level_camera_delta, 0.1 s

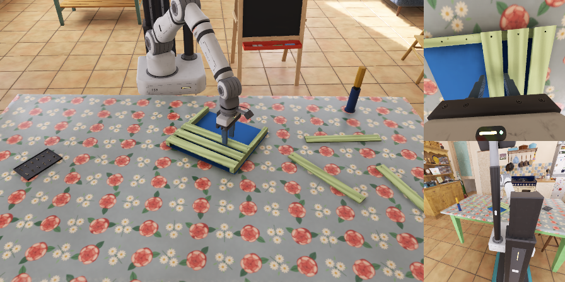R 63 860 1056, 0 100 -1, -53 -1 -85, 41. Base. Camera 1672, 0 64 77, 100 0 0

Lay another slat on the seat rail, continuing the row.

R502477513498499499500
